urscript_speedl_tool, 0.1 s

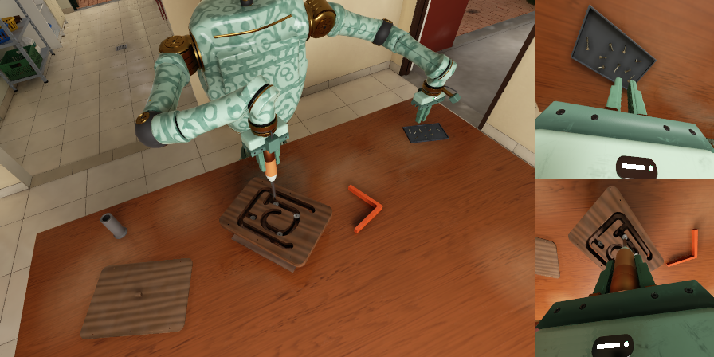R -61 569 553, 0 100 0, 85 0 52, 34. L 514 767 920, -3 100 1, -91 -2 -41, 12. Base. Camera 840, -9 75 65, 99 11 0

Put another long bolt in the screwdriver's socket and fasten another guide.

speedl(in_tool([0.000, 0.000, 0.000, 0.00, 0.00, 0.00]), a=5) # right
rq_move(198) # right
speedl(in_tool([-0.013, -0.058, 0.061, 0.05, 0.04, 0.26]), a=5) # left
rq_move(227) # left
set_base([0.000, 0.000, 0.00])
